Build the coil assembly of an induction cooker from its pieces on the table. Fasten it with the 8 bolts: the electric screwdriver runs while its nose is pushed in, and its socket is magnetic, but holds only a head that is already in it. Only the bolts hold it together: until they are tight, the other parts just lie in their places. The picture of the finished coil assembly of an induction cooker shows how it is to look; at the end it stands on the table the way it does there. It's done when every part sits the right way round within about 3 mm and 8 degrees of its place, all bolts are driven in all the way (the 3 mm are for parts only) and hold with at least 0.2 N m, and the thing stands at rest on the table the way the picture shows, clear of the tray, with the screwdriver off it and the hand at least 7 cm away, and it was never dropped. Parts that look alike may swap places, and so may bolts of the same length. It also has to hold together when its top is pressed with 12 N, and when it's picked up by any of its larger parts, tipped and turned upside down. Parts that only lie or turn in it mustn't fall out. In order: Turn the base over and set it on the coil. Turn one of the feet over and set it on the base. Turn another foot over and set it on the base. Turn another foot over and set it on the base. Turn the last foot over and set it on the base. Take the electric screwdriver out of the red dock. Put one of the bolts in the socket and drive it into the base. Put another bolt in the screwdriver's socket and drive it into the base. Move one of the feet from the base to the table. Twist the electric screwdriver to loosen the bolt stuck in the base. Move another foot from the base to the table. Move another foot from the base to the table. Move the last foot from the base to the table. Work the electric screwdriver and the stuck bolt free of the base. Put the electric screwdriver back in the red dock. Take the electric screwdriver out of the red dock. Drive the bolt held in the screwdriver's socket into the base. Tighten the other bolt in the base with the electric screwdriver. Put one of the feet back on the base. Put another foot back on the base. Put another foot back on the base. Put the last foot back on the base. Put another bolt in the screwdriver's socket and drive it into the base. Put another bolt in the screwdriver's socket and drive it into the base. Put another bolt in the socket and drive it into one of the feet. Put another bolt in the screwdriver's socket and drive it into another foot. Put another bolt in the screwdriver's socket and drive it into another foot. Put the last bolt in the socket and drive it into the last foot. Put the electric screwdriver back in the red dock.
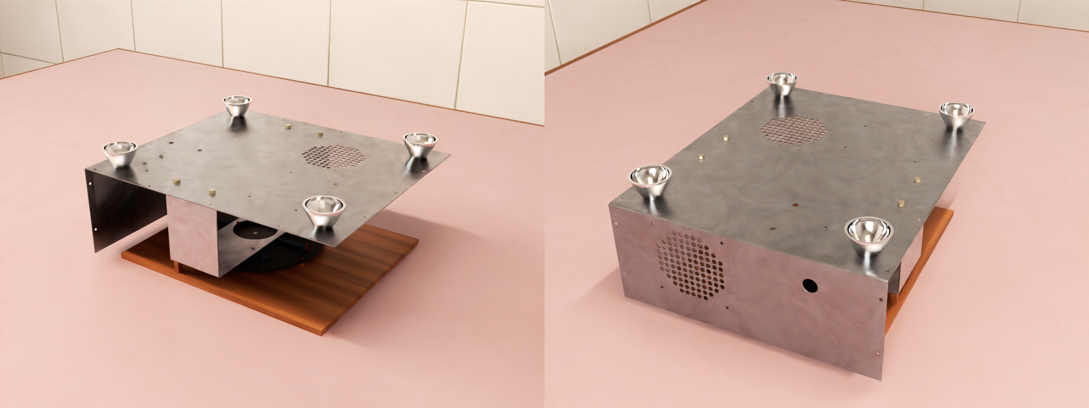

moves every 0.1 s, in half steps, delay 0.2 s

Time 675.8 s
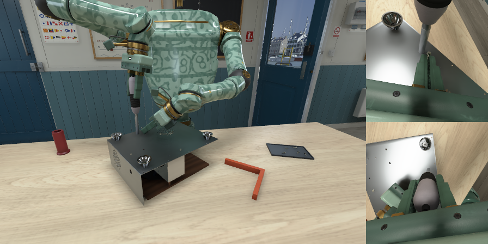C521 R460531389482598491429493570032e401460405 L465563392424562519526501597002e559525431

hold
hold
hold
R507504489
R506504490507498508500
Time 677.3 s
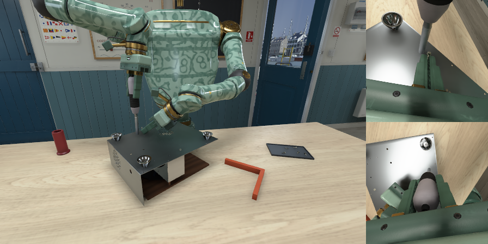C521 R459531390486598488428498570031e398460406 L465564392423561520526501597002e559525431

R494504501504500502500
R492504502
R492504502502500503500
hold
hold
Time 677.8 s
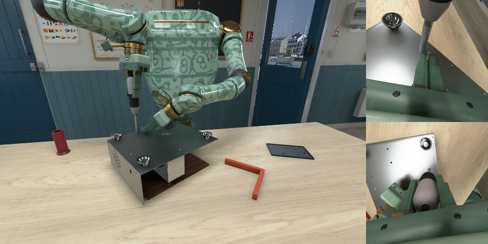C521 R459531390487598487428500569031e396461408 L465564392423560520526501596002e559525431

hold
hold
hold
hold
hold
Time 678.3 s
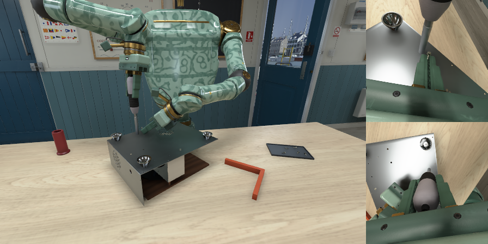C521 R459531390487598487428500569031e396461408 L465564392423561520526501596002e559525431

hold
hold
hold
hold
hold
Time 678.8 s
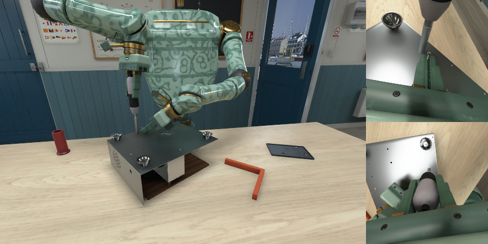C521 R459531390487598487428500569031e396461408 L465564392423561520526501596002e559525431

hold
hold
hold
hold
hold
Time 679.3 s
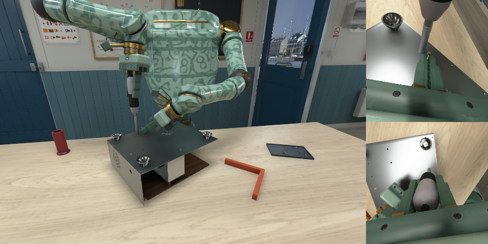C521 R459531390487598487428500569031e396461408 L465564392423561520526501596002e559525431

hold
hold
hold
hold
hold
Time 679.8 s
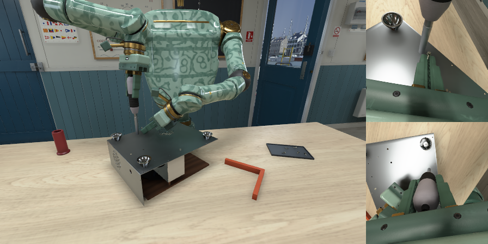C521 R459531390487598487428500569031e396461408 L465564392423560520526501596002e559525431

hold
hold
R494502501
R494500501
R494498501
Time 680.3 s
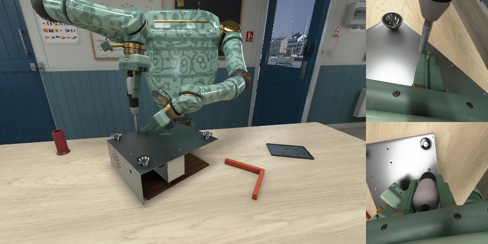C521 R459531390487598487428500569031e396461408 L465564392423560520526501596002e559525431

R496496500502500503500
hold
R496494500
R496492500
hold
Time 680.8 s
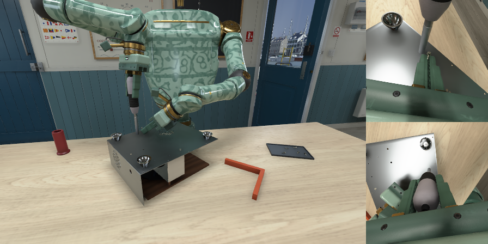C521 R459531390487598487428500569031e396461408 L465564392423560521526501596002e559525431

hold
hold
hold
hold
hold
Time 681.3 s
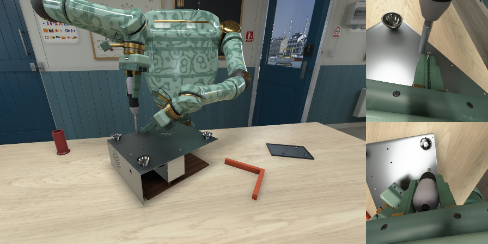C521 R459531390487598487428500569031e396461408 L465564392423560521526501596002e559525431

hold
hold
hold
hold
hold
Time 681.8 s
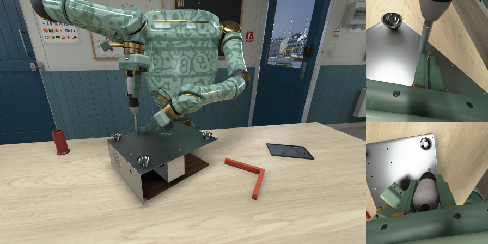C521 R458531390487598487428500569031e396461408 L465564392423560521526501596002e559525431

hold
hold
hold
hold
hold
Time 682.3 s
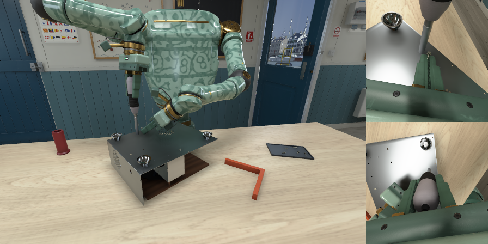C521 R458531390487598487428500569031e396461408 L465564392423560521526501596002e559525431

hold
hold
hold
hold
hold
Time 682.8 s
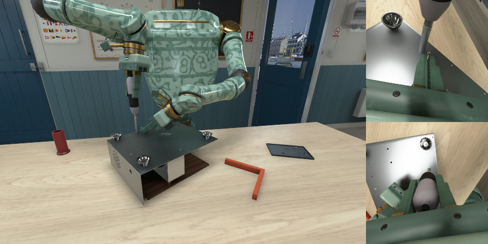C521 R458531390487598487428500569031e396461408 L465564392423560521526501596002e559525431

hold
hold
hold
hold
hold
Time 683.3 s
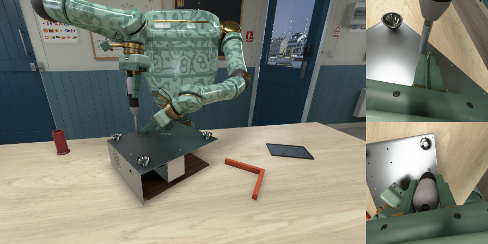C521 R458531390487598487428500569031e396461408 L464564392423560521526501596002e559525431

hold
hold
hold
hold
hold
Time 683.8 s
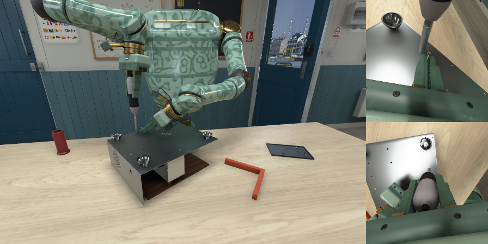C521 R458531390487598487428500569031e396461408 L464564392423560521526501596002e559525431

hold
hold
hold
hold
hold
